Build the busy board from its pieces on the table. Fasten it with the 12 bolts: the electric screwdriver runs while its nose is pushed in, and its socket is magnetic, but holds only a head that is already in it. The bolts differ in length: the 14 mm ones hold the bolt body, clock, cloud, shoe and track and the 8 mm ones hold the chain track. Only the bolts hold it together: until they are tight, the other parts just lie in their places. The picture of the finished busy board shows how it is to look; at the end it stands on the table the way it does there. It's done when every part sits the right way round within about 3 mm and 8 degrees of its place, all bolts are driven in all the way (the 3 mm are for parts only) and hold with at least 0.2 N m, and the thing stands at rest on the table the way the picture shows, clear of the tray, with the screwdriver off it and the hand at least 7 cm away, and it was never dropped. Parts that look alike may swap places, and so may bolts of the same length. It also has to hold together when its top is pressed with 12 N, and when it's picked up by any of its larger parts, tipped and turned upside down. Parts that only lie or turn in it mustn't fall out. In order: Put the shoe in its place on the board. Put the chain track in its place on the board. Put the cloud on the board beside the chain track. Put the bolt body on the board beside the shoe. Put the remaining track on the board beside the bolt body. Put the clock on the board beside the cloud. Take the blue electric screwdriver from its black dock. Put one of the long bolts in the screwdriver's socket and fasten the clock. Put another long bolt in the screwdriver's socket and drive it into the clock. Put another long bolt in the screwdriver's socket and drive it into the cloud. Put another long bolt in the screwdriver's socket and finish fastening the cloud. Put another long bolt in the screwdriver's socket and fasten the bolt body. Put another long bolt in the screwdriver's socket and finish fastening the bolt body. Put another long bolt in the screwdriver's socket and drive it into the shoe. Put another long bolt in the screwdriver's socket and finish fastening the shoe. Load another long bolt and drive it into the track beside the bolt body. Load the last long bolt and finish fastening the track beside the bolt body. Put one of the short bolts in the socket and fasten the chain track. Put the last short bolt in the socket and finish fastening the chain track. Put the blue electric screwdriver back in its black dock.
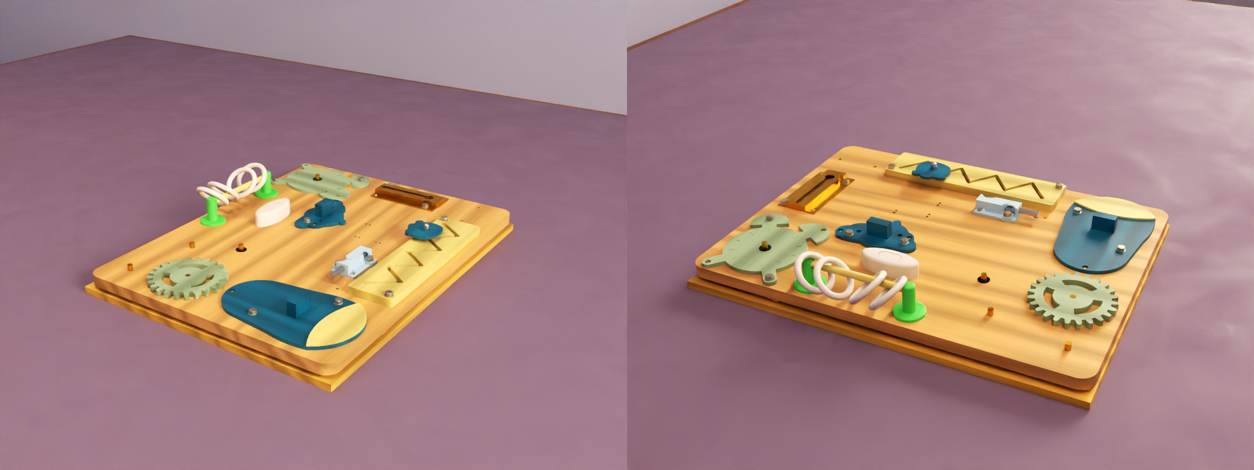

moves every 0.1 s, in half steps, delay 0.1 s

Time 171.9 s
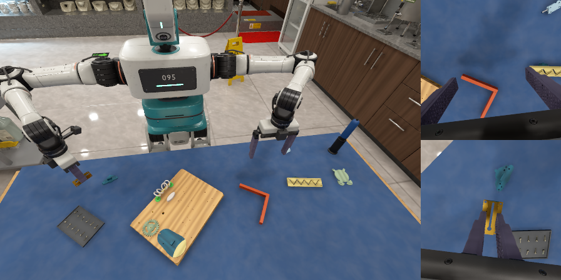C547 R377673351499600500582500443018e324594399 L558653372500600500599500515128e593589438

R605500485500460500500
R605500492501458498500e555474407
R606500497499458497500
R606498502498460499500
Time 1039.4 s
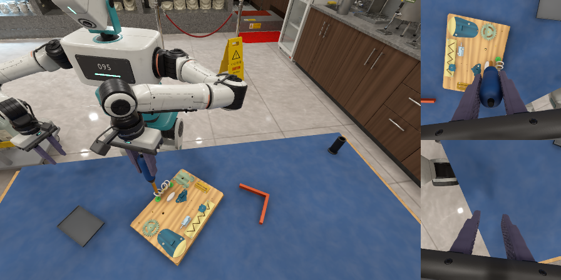C547 R332671382500600500460500408040e274604437 L444627331500600501405500531032e504580364

R493500510 L487496499 B478502421
R496500507500502500500 L493498500500502500500 B478501421
L497498501 B479501423
R501500498 L502498501 B480502425
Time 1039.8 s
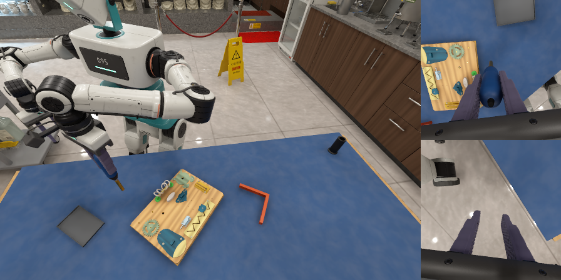C547 R318671414500600500437500422040e276603482 L413627336500600501416500555032e481580352

R504500493502498501500 L508498498499498502500 B481502429
R507500490502496501500 L514498497499496502500 B483501435
R506500487500496500500 L518498498500496500500 B485501441
R505500482500496500500 L521498497500496500500 B486501448
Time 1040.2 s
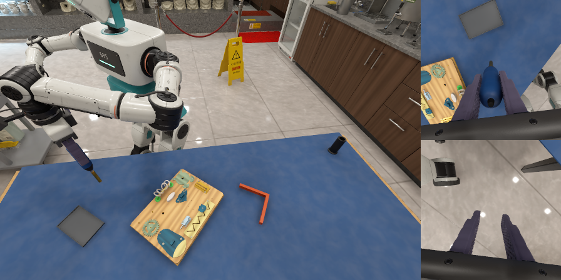C547 R315671440500600501424500436040e287604513 L392627345500600501429500570032e463580347

R506500480500494500500 L527498496500494500500 B488500456
R508500477500492500500 L530498493500492500500 B490500465
R506500473500492500500 L531498492500492500500 B493500474
R507500471500492500500 L535500489501492498500 B496500484
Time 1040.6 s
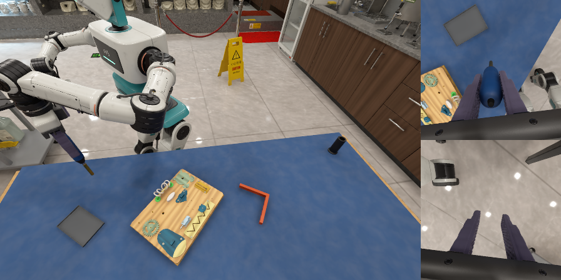C547 R316671452500600500419501442040e294606524 L386627351500600500434500575032e458581346

R508500469500492500500 L538500489501492498500
R507500467500492500500 L538498489500492500500 B499500504
R509498468500492500500 L540498490500492500500 B496500514
R511498469499492502500 L541498491502490501500 B493500524
